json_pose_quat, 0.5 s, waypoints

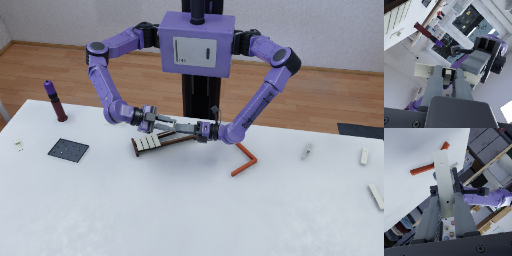R 558 -17 199, -25 87 -42, -87 -1 50, 20. L 542 6 168, 1 -100 -1, 49 -1 87, 18. Base. Camera 1364 209 1040, -69 -13 -72, -17 99 -1
{"right": {"position": [0.558, -0.017, 0.199], "rotation": [0.188, -0.497, 0.680, 0.505], "gripper": 0.020}, "left": {"position": [0.542, 0.006, 0.168], "rotation": [0.680, 0.687, 0.186, -0.176], "gripper": 0.018}, "base": [0.000, 0.000, 0.000]}

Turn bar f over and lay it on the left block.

{"right": {"rotation": [0.189, -0.497, 0.679, 0.506], "gripper": 0.013}, "left": {"position": [0.542, 0.006, 0.169], "gripper": 0.000}}
